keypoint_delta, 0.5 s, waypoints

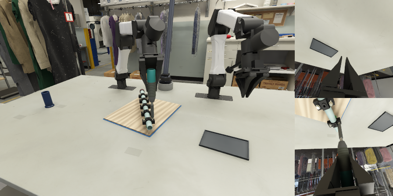R 6 205 546, 2 70 -71, 100 1 3, 31. L 365 253 564, -2 91 -42, 100 0 -6, 12. Camera 381, -2 41 91, 100 4 0

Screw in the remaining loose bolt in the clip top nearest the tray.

R500505501511498498491498498 L500500500504501499495501500
